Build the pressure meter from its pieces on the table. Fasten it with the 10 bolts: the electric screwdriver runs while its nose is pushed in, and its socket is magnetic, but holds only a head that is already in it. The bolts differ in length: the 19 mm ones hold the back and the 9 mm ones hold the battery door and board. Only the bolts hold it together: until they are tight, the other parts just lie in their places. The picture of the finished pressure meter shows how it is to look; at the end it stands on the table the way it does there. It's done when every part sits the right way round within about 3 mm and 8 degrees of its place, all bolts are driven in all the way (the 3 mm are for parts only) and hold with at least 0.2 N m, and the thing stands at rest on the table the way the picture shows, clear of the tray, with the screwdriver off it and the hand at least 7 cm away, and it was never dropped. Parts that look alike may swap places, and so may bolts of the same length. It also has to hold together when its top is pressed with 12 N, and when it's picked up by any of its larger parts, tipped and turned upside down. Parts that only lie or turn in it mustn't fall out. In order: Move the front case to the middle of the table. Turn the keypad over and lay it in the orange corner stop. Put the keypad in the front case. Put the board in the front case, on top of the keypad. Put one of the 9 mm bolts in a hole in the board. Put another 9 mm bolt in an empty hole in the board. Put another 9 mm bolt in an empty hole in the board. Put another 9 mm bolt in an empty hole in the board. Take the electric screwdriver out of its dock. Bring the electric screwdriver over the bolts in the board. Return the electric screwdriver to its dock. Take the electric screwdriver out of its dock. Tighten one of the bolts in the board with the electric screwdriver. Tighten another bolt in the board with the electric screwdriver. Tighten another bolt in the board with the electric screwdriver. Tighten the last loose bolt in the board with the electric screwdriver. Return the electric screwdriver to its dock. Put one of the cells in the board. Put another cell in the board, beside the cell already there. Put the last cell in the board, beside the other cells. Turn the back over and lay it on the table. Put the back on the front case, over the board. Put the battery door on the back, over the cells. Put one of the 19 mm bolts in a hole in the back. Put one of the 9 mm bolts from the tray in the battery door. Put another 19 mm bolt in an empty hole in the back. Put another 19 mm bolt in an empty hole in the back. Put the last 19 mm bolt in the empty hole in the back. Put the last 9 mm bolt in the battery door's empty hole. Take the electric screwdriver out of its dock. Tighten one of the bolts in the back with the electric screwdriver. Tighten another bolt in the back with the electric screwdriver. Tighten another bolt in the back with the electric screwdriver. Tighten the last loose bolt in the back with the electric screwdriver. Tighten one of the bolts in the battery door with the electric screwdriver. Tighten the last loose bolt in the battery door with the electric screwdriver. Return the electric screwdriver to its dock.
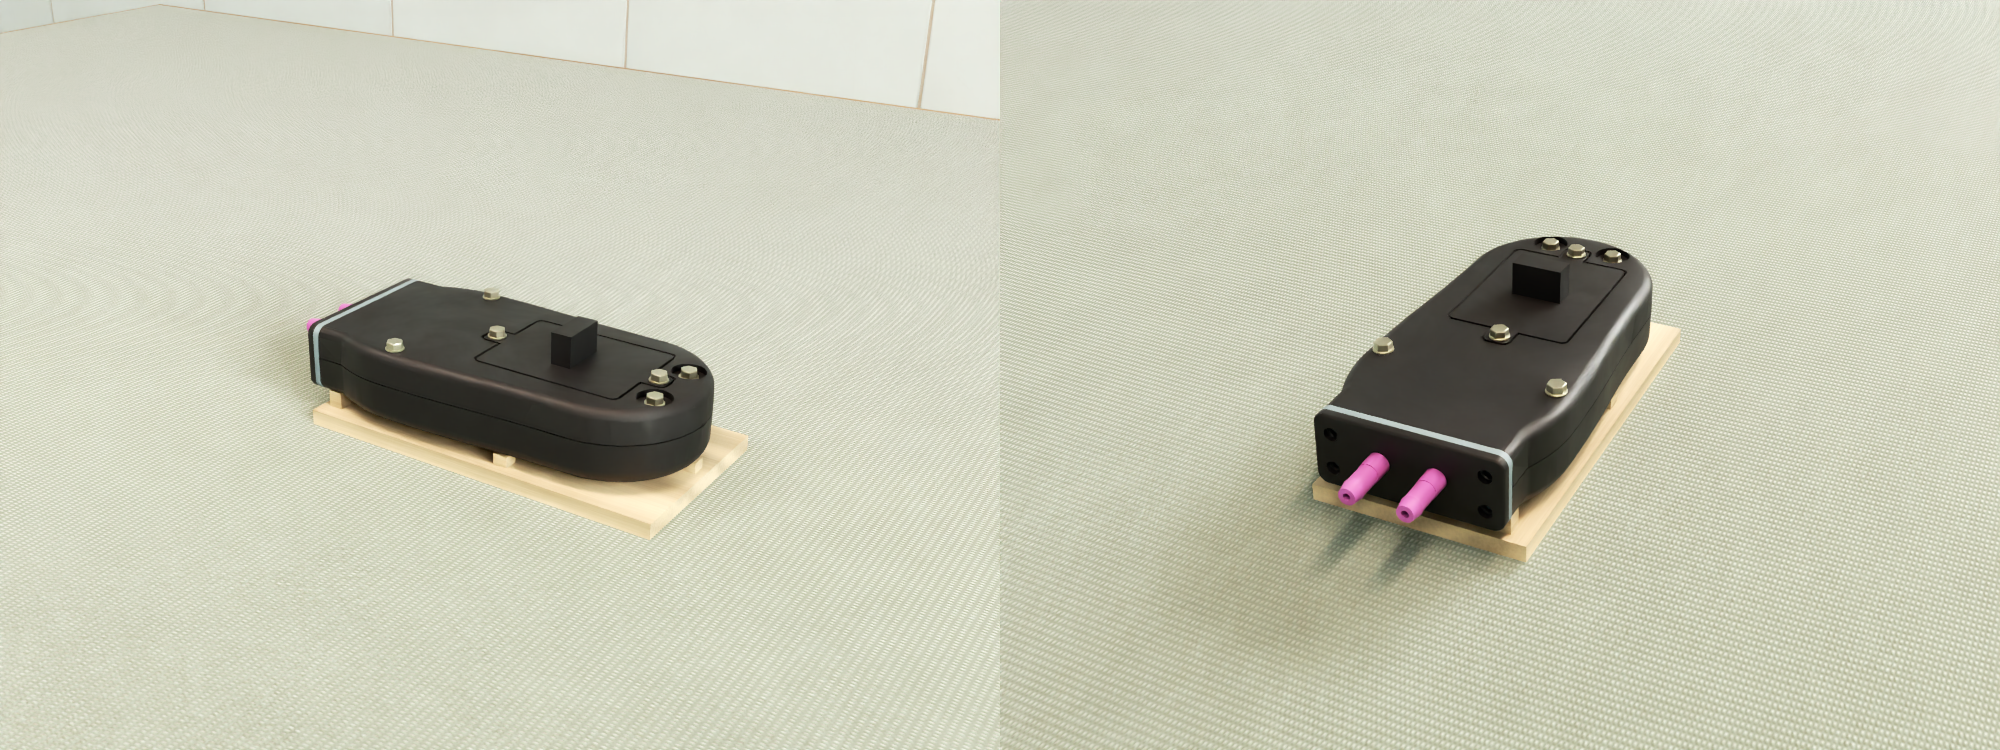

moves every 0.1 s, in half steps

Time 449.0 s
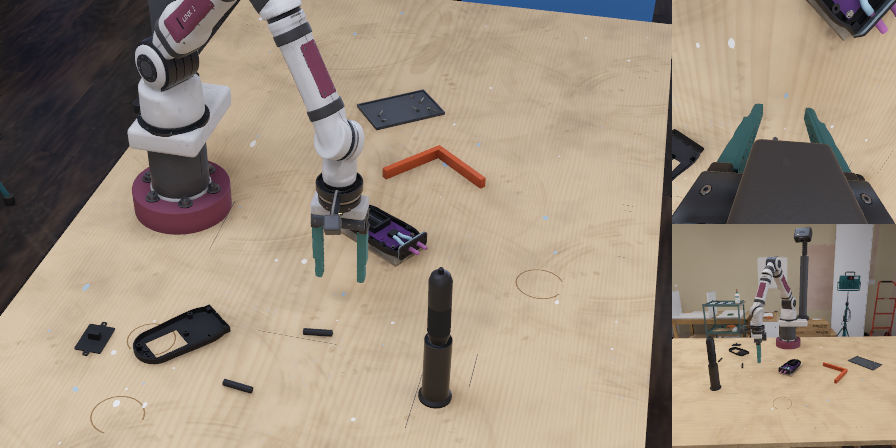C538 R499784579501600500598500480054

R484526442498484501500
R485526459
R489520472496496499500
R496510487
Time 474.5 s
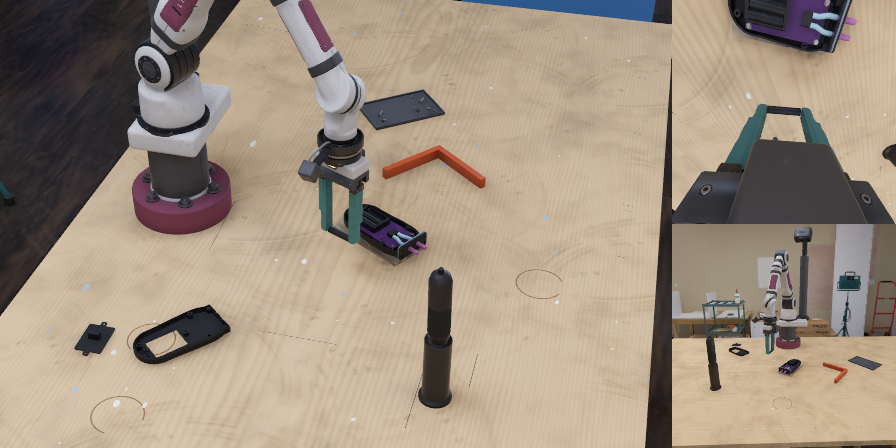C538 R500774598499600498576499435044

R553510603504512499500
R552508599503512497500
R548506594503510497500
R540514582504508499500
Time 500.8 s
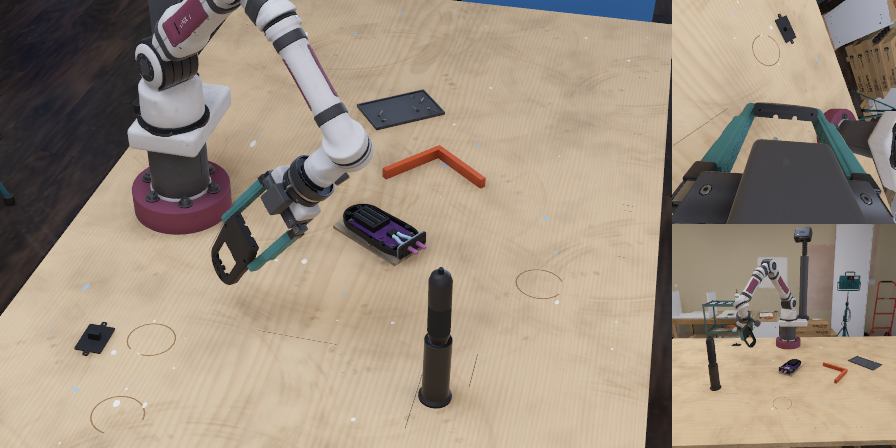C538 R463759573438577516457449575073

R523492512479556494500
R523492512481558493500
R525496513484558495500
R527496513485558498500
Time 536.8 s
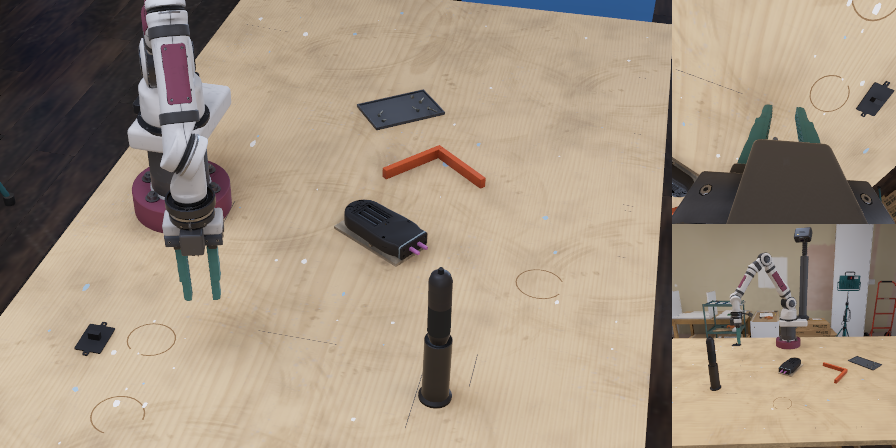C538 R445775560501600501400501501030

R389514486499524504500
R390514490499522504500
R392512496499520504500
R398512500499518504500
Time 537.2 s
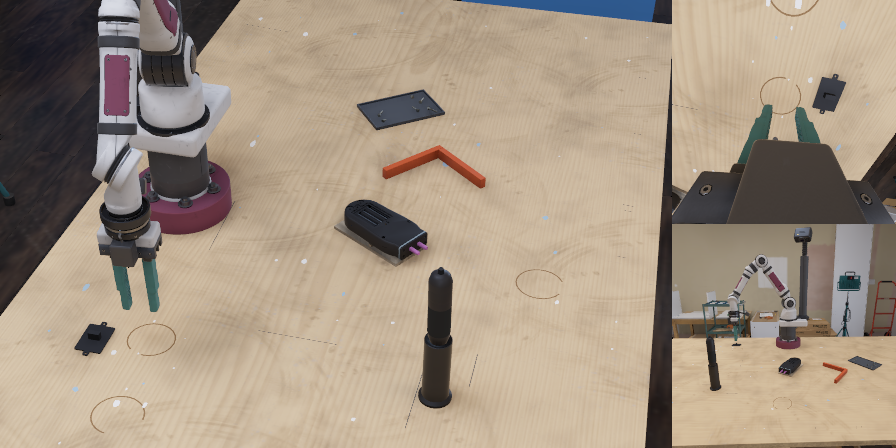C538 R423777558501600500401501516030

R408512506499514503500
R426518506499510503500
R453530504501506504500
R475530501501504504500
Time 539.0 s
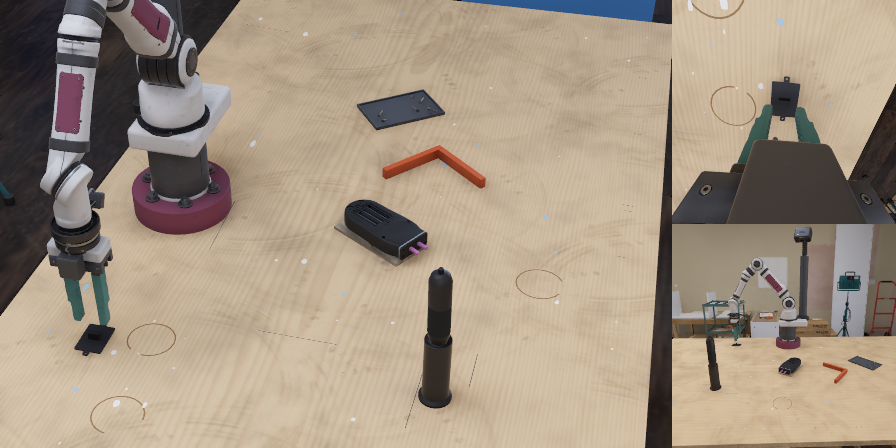C538 R406784559499600500403499525030

R499526498499502498500
R499530498
R497528499500500500500
R499522498
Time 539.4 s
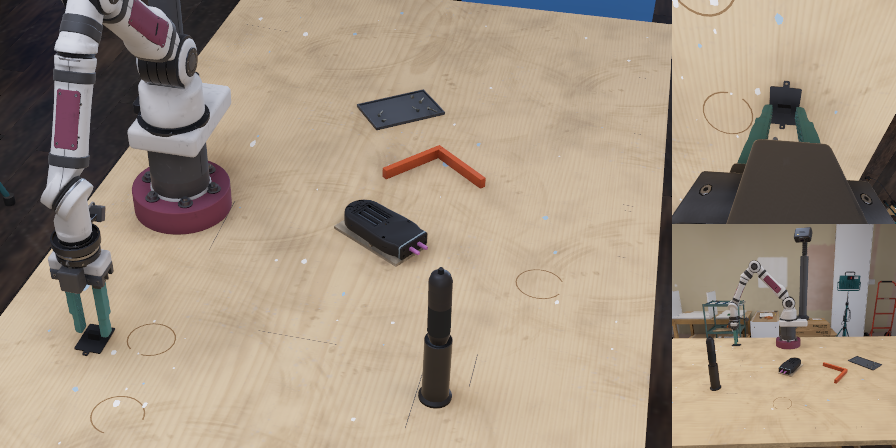C538 R406790559500600501403500525030

R500518500
R500512500
R500506500500500500470
R500502500
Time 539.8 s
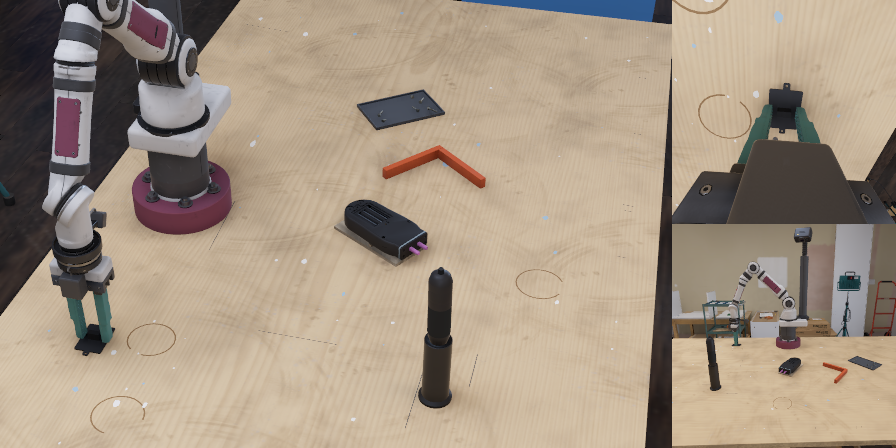C538 R406792559500600501403500525030

hold
hold
hold
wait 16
R500492500
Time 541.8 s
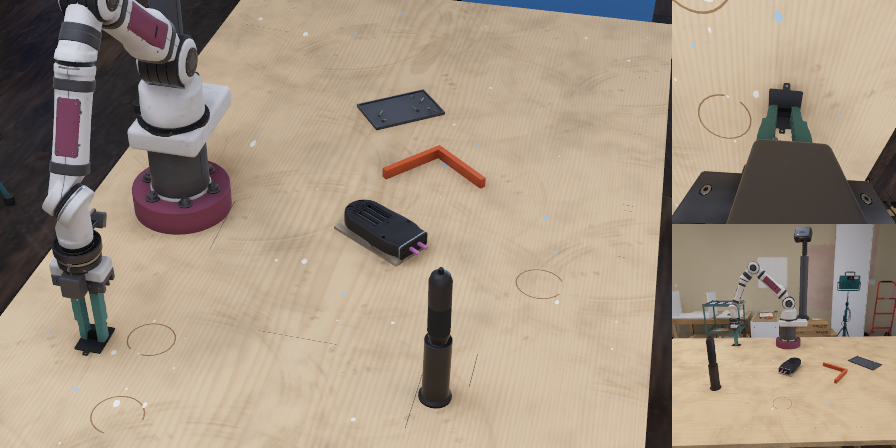C538 R406792559500600500403500525017

R502468499500498500500
R514450498500494500500
R551456495500490500500
R586468492500486500500
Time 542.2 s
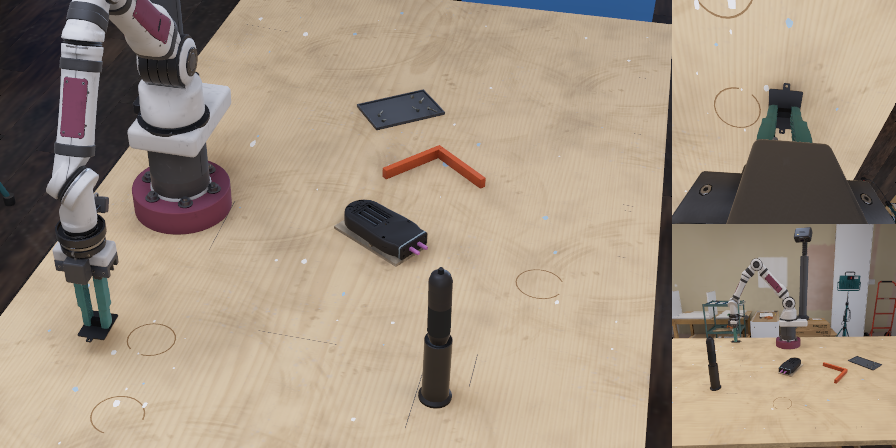C538 R410784558499600500402499522017

R605476495501482497500
R611480499501478497500
R613482507501476497500
R614482517501476496500
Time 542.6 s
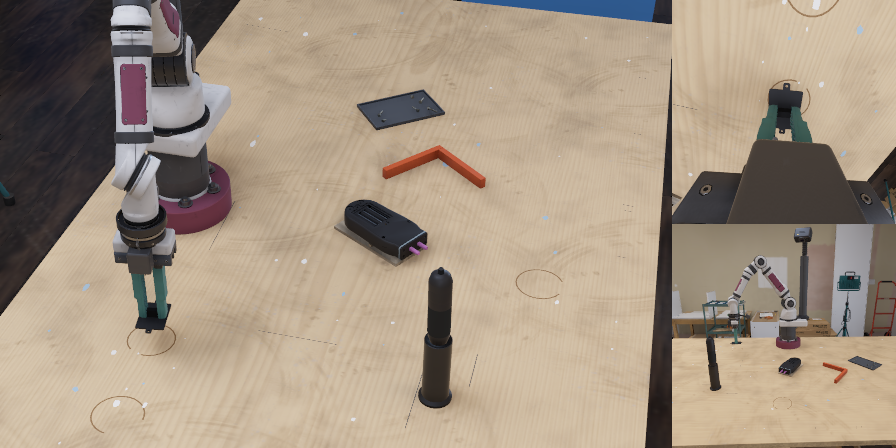C538 R432780558498600500400498507017

R615482525501476496500
R614482532501474497500
R612484537501472497500
R609486542501472496500
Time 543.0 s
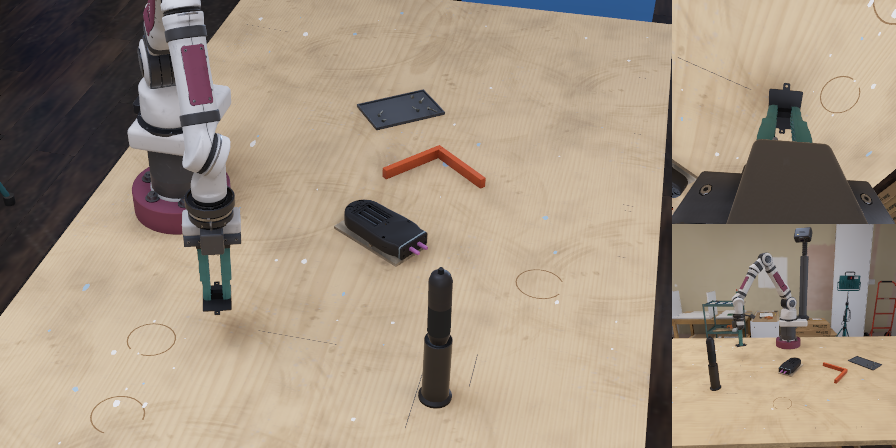C538 R456776564498600500401498489017

R609486548501472496500
R606488557503470497500
R600492565503470497500
R593496572503472497500
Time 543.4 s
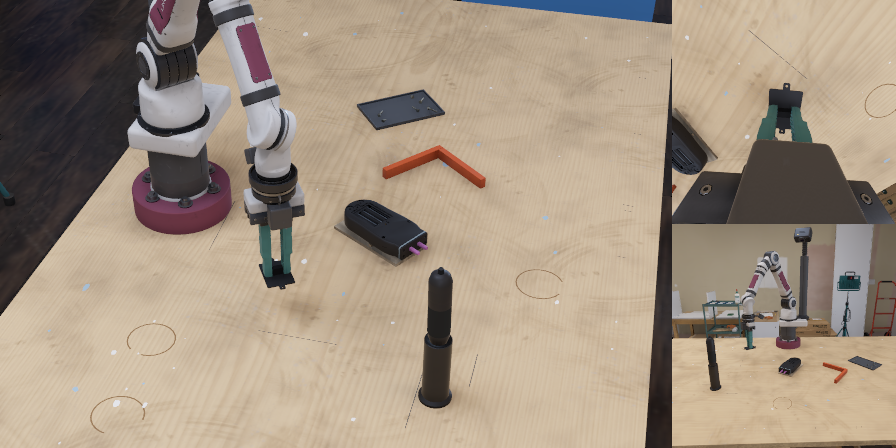C538 R477773575498600500405498468017

R588498575501472497500
R584498581501472497500
R575500586503474497500
R568502590503474497500
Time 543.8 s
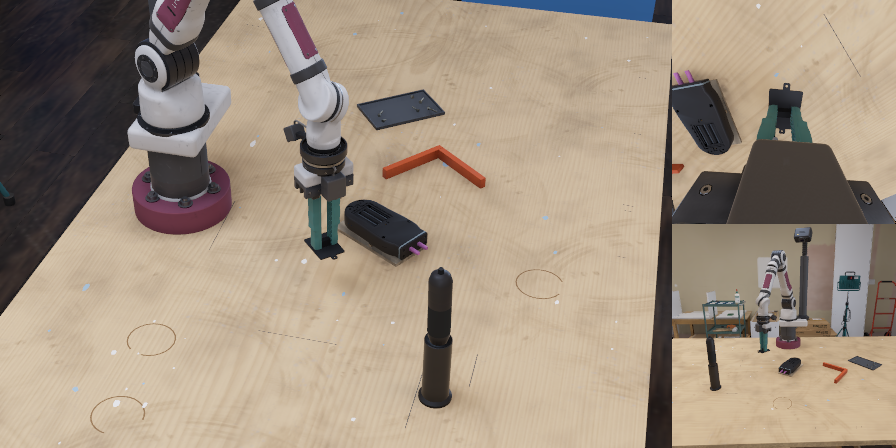C538 R494773591499600499413498451017

R564504591503476497500
R561504594504478499500
R551506597504480499500
R540512594504482499500
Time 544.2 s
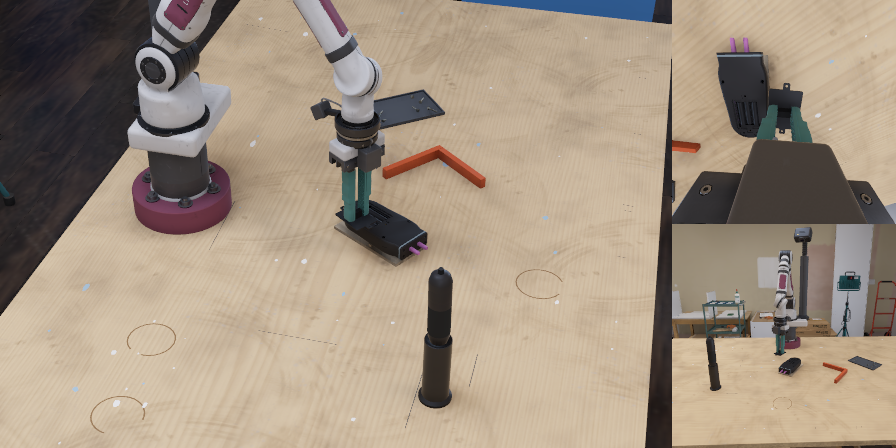C538 R506774611499600499422498437017

R531518580504486499500
R523526562504490499500
R515534535
R507536515502496499500
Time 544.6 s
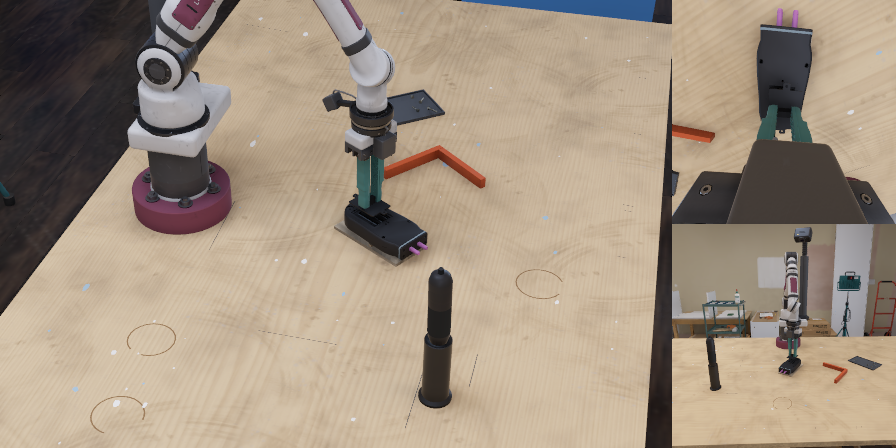C538 R511779623499600500427499432017

R501522504
R500508500
hold
hold
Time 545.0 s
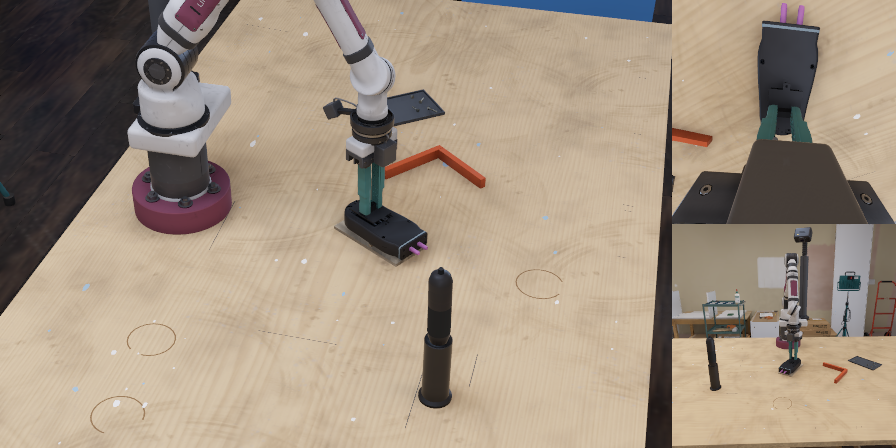C538 R511782624499600500428500431017

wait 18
R503500501
R503502501499500498500
R503504501
R502506499
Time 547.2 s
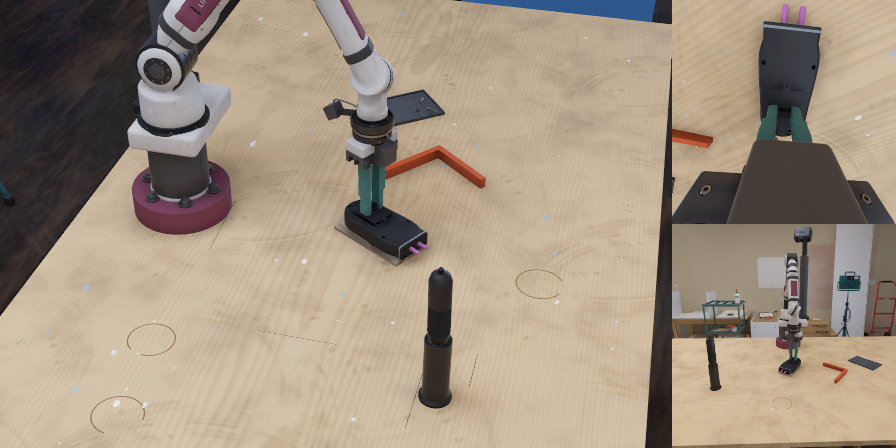C538 R512782624500600500428500431017

R500508500
R500508500
R500508500
hold
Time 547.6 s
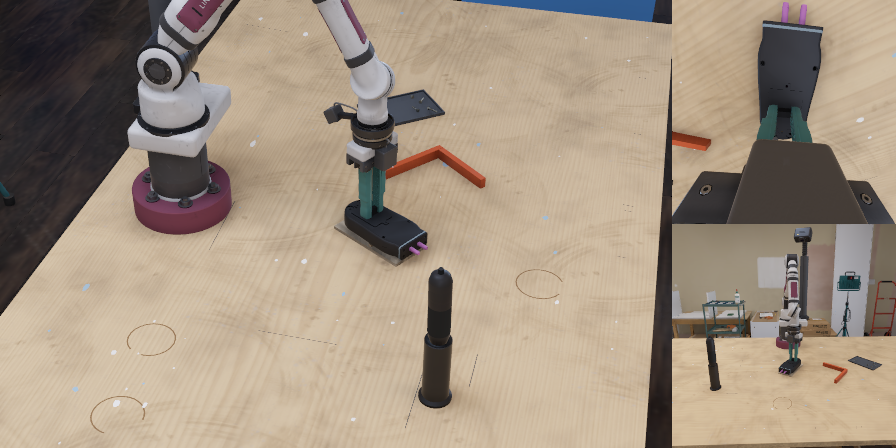C538 R512784624500600500428500431017

R501502502
hold
R498500501
hold
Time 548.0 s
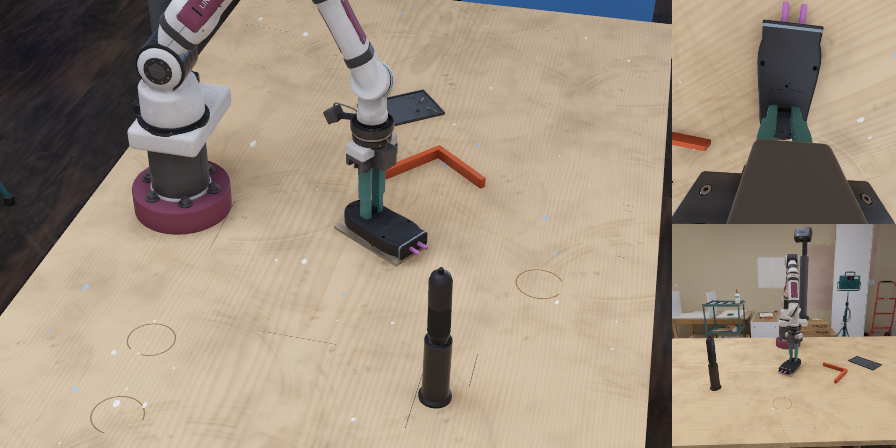C538 R512784624500600500428500431017

R499500498
hold
R501500497
hold
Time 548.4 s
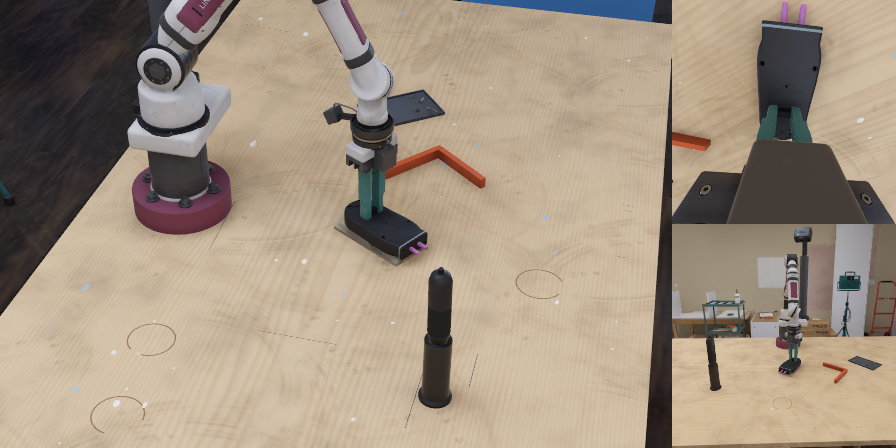C538 R512784624500600500428500431017

R502500499
R501500502
R501502502
R500504500
hold
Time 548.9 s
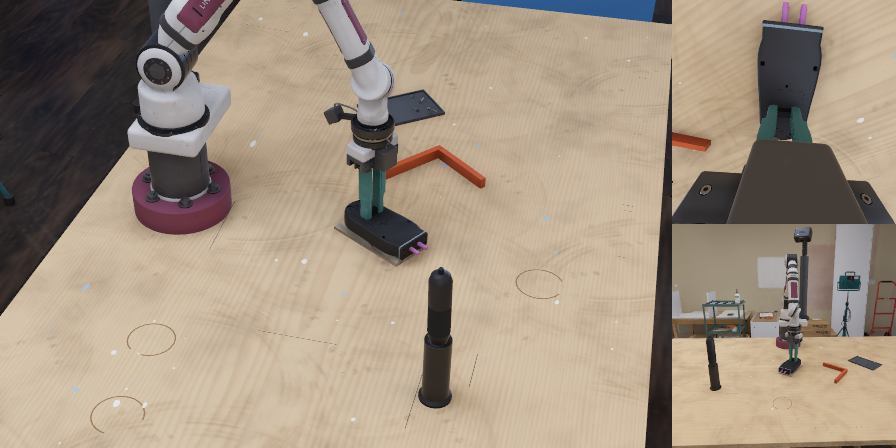C538 R512784624500600500428500431017

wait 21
R500502500
R500500500500500500515
R500500500500500500511
hold
hold
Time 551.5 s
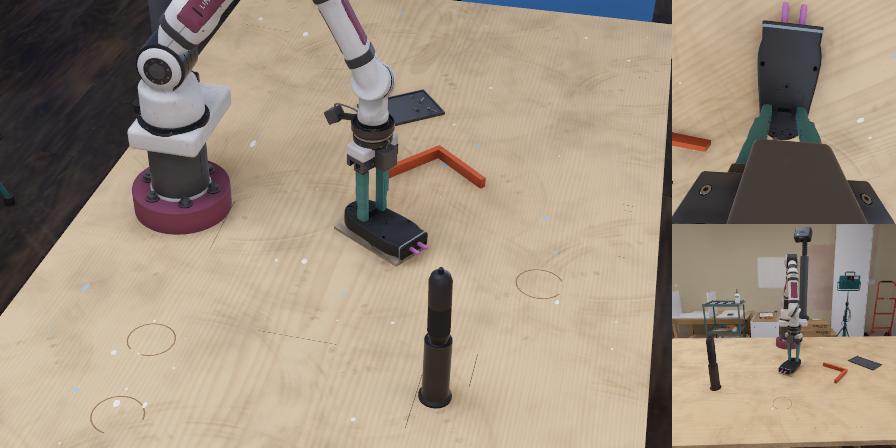C538 R512784624500600500428500431028

hold
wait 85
R500490500
R501468502500496500500
R503452516500488500500
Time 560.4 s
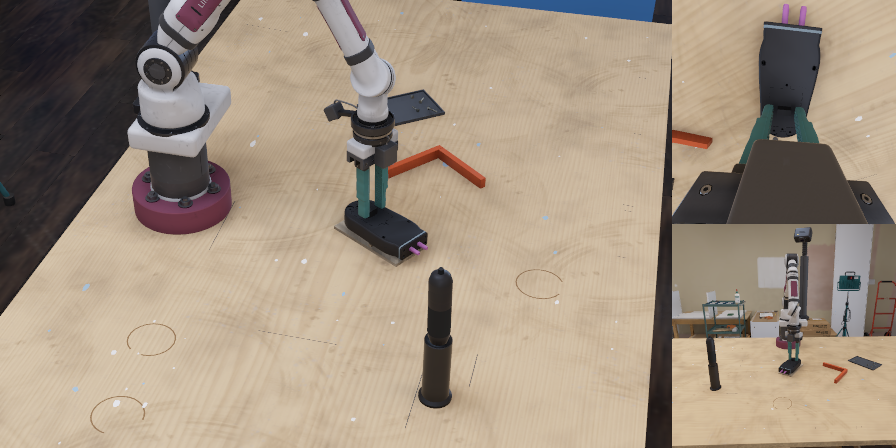C538 R512781624500600500428500430028

R515454550500474500500
R525466580500462500500
R528480598501454502500
R528490604501448502482
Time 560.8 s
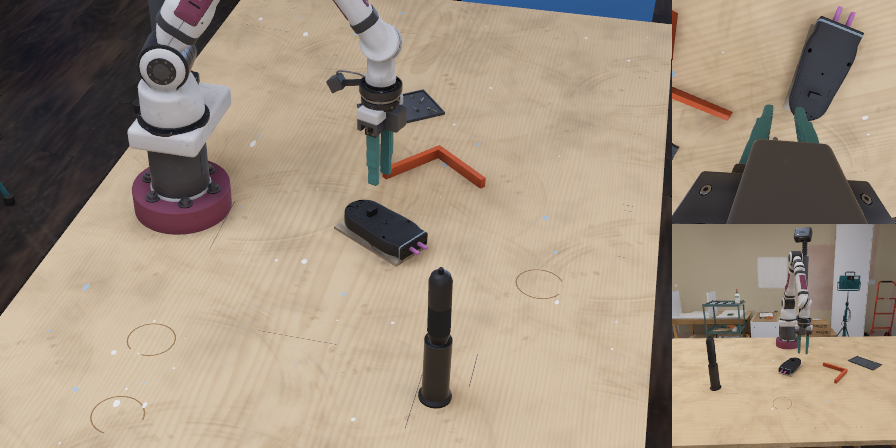C538 R516774638500600499447499415028

R530494610502444499500
R528496611504440499500
R526498609504438501500
R525502607503438501500
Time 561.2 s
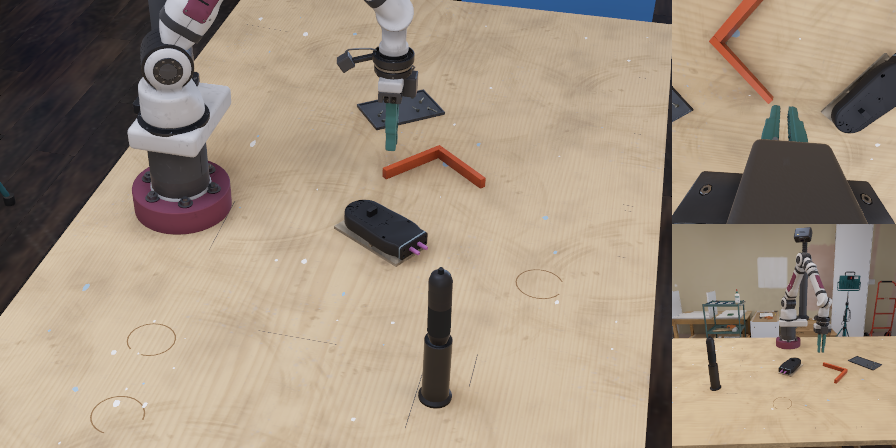C538 R522773660499600499487499401009

R526506603502438499500
R527508601504438499500
R527510601504436499500
R527510601504436499500
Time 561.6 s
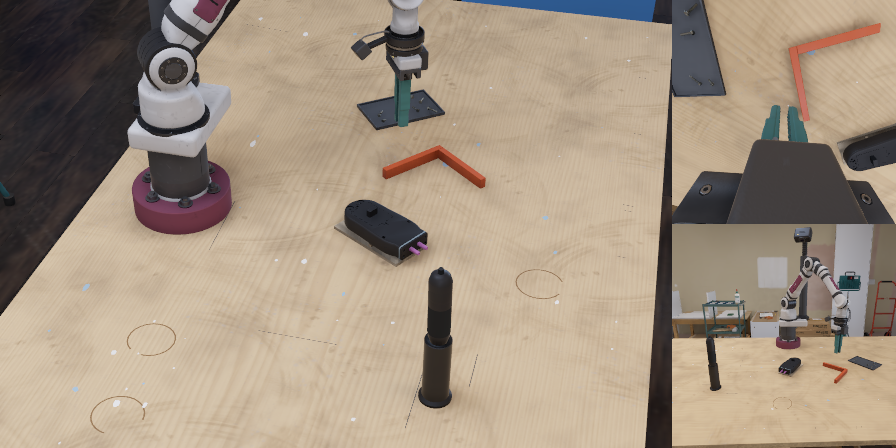C538 R527774681500600499532499405009

R528512604504438499500
R527516607502438499500
R525520607502440499500
R527522609504442499500
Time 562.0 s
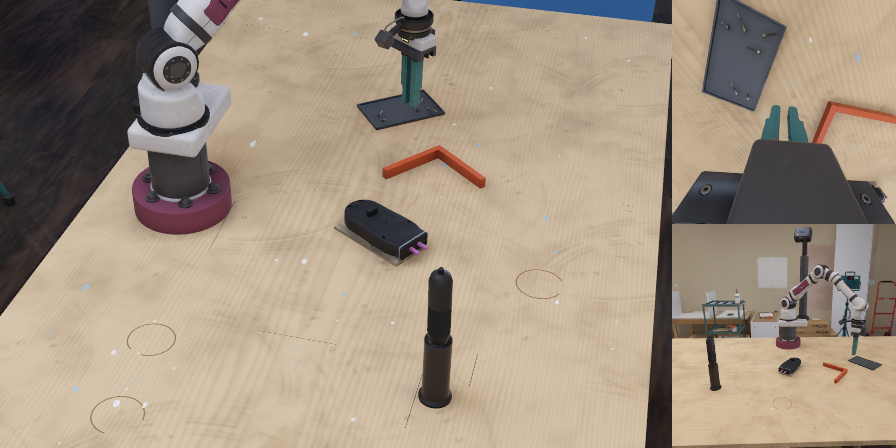C538 R533777702499600498569499428009

R531524608504448499500
R529526602504454499500
R527526592504464499500
R521528573503474497500
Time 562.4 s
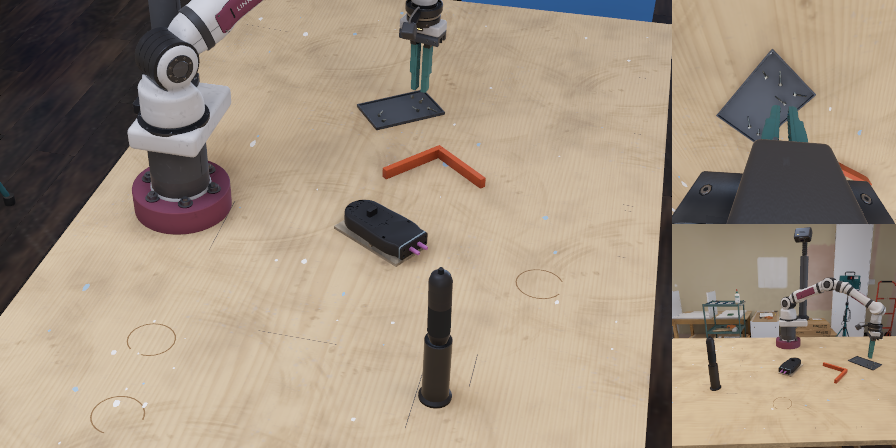C538 R539782723499600499589500454009

R511532543501482497500
R504532520502488499500
hold
R503506501
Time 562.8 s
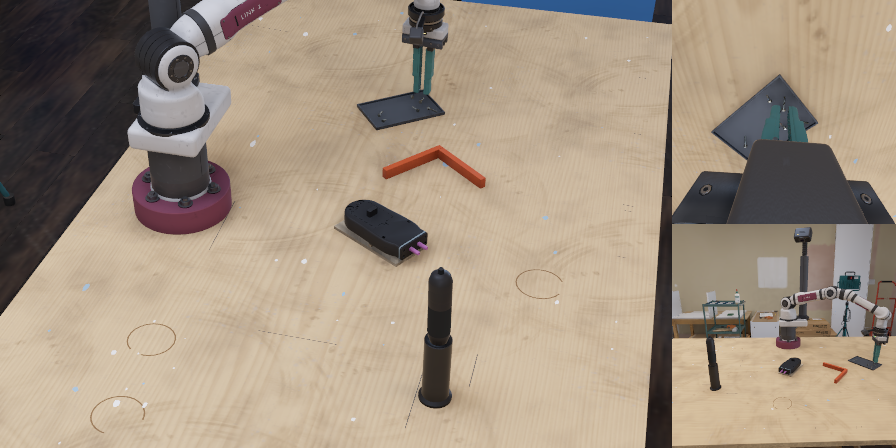C538 R540787729499600499593500463009

hold
hold
hold
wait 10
R496506493
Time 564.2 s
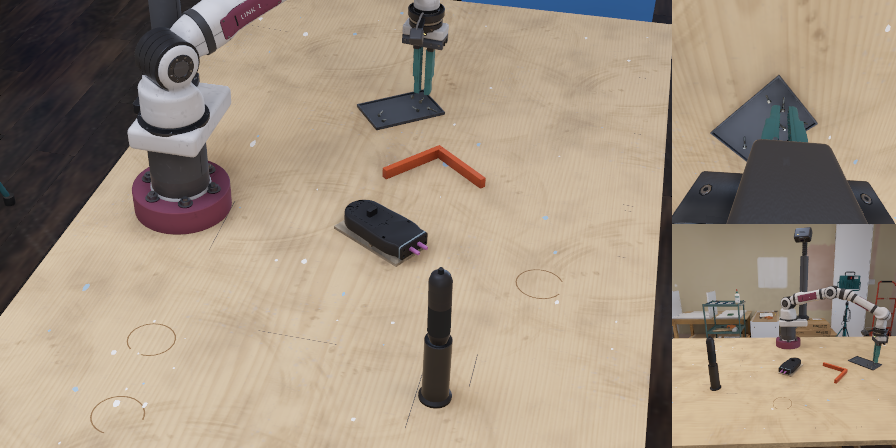C538 R540788728500600500593500462009

R491514484499500498500
R493518483
R495518491
R499516498
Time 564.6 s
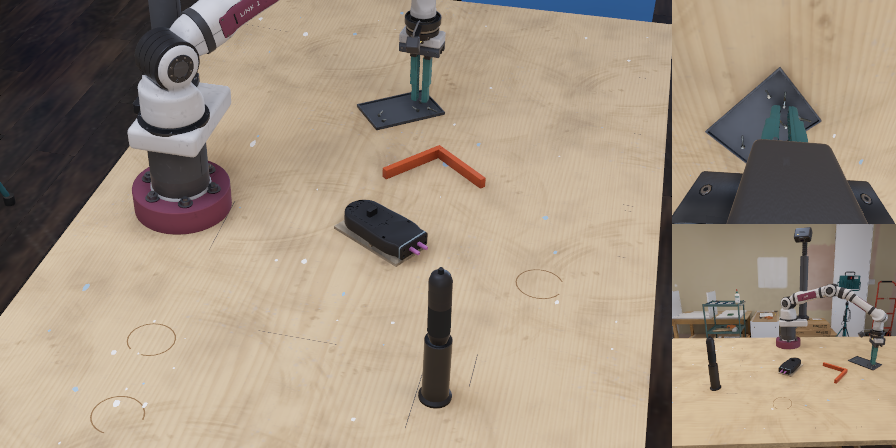C538 R539791726501600500593499462009

R500514500
R500510500
R500506500500500500491
hold
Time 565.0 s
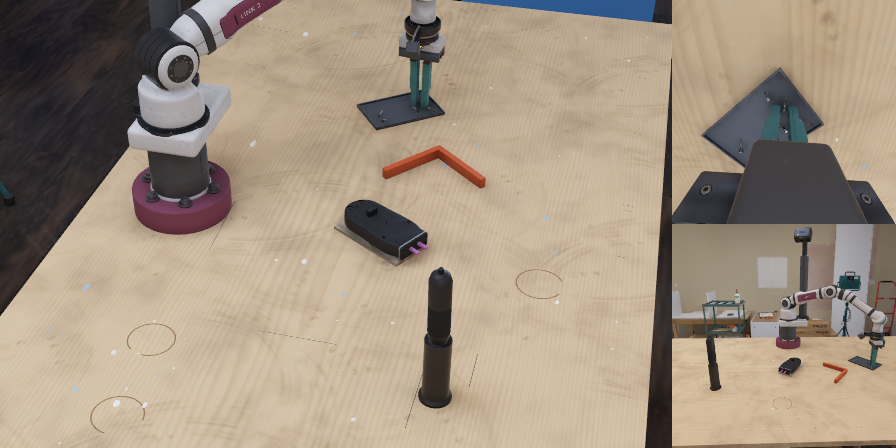C538 R539793726501600499593499462009

R500500500
hold
hold
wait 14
R499486496498500501500
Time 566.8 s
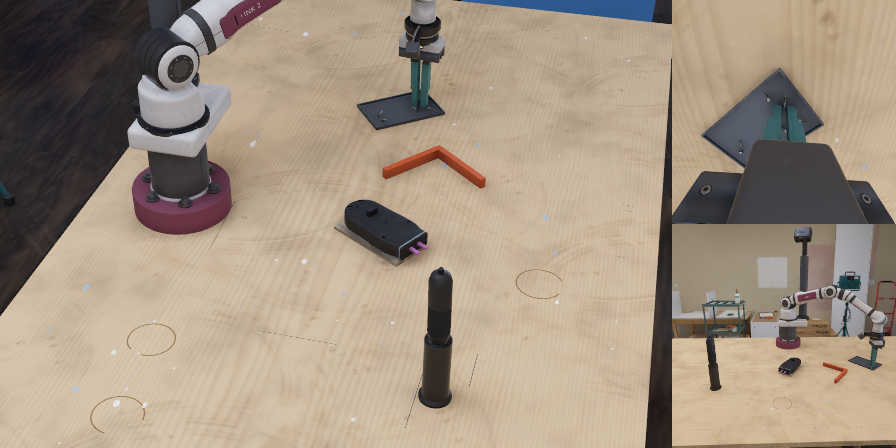C538 R539793726501600499593499462006

R497466490494498502500
R493456464487498504500
R489458432478496505500
R487464404471496507500
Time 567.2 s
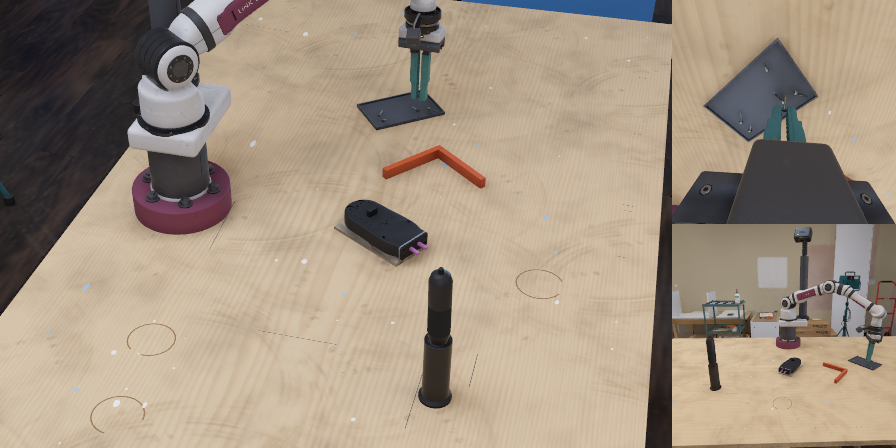C538 R538784716499599489594497465006

R485468390463494509500
R487468383457494511500
R487470378454494512500
R488472374452494513500
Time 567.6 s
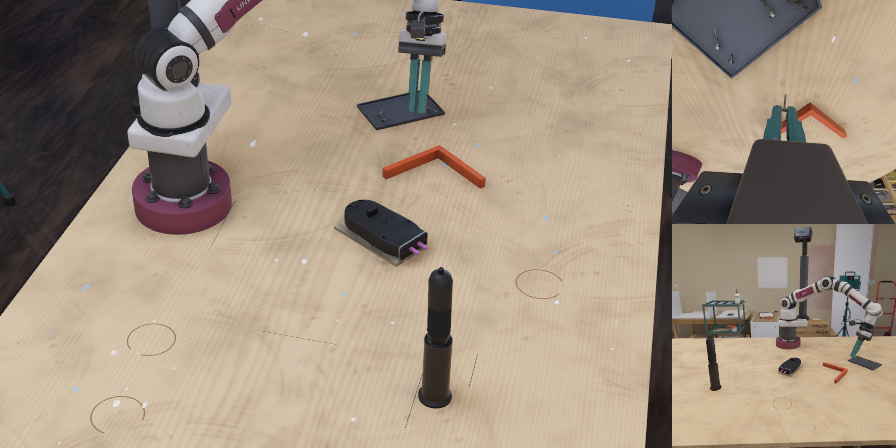C538 R535778692493592462595495470006

R487476376450494513500
R485476379449492512500
R485476383447492512500
R485478385447494512500
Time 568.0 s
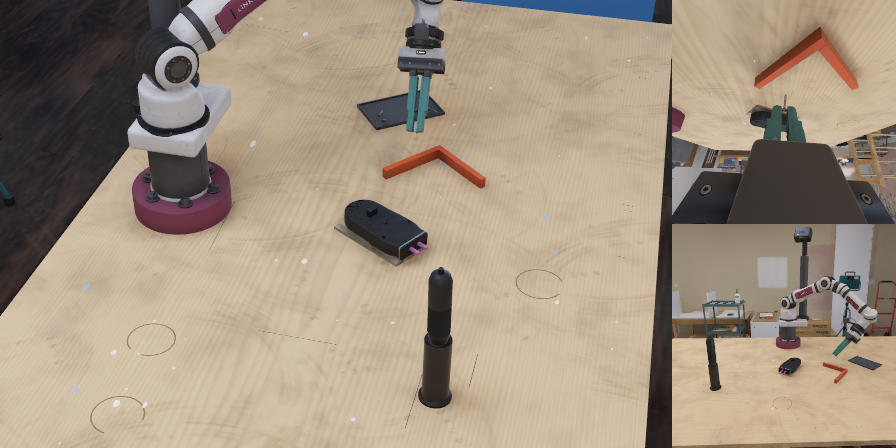C538 R533773667489573433597494477006

R486482387447494512500
R487486389449492512500
R487486391450492513500
R490488394454492512500
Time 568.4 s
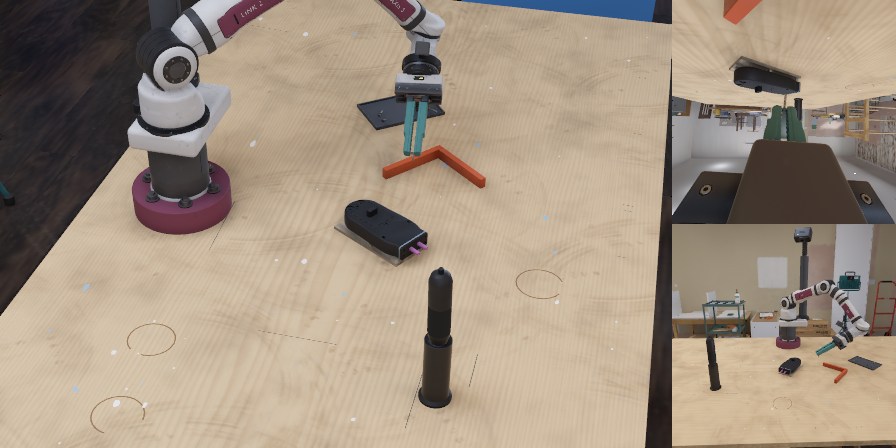C538 R530770645487545411599496484006

R494492393457494509500
R497494394461494508500
R494496399465494509500
R494508418473494506500
